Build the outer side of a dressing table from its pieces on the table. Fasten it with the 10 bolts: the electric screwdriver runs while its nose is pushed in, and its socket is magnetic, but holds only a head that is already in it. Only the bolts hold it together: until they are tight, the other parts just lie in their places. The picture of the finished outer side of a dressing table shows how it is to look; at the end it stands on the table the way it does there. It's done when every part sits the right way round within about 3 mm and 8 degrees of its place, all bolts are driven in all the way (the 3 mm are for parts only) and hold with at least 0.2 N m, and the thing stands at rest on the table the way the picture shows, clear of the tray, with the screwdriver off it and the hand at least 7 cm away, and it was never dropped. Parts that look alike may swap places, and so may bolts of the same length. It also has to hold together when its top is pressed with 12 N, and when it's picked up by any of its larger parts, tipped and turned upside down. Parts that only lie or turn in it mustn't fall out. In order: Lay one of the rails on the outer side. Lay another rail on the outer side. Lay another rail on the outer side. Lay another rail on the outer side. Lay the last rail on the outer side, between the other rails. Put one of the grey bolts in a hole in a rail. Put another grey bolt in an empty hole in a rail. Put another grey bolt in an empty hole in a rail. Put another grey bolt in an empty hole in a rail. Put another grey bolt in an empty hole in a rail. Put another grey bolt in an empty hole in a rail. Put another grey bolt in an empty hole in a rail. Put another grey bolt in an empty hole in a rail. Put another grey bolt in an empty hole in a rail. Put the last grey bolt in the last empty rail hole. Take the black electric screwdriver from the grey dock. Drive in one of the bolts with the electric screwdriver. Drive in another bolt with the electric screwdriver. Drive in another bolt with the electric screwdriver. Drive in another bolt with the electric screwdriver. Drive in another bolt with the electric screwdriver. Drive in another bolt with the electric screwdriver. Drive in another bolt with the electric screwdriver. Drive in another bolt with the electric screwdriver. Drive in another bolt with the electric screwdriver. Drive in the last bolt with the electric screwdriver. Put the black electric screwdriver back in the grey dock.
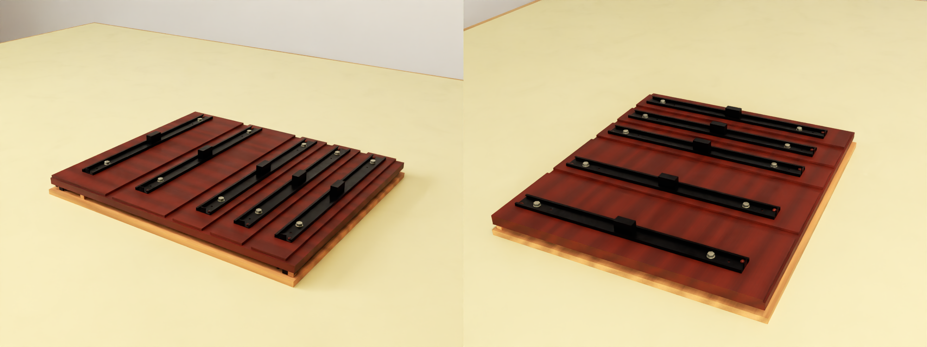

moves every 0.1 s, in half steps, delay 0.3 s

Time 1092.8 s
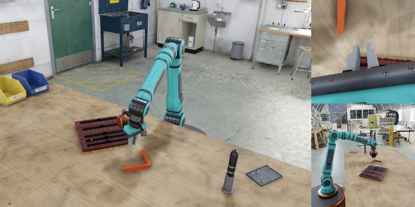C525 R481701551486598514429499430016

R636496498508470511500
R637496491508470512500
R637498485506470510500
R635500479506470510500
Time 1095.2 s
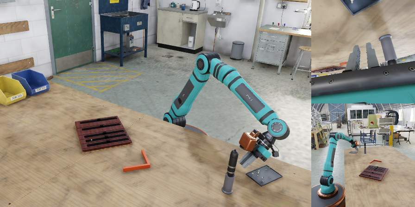C525 R614699512437576483526500404016

R547534480
R518534495
R502526501
R496518503
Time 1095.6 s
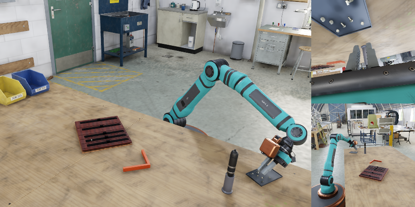C525 R633702504435571471541500409016

R496510503
R498506504
hold
hold
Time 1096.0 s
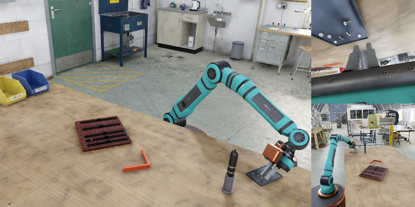C525 R635707503435570469543500410016

R499498502
hold
hold
hold
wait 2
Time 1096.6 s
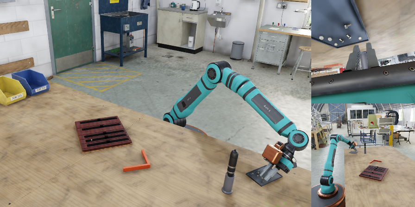C525 R635708503435570469543499410016

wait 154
R499496502500500500497
R498504504
R495516506499500502500
R495524506
R497524505
R500514504
R501506503
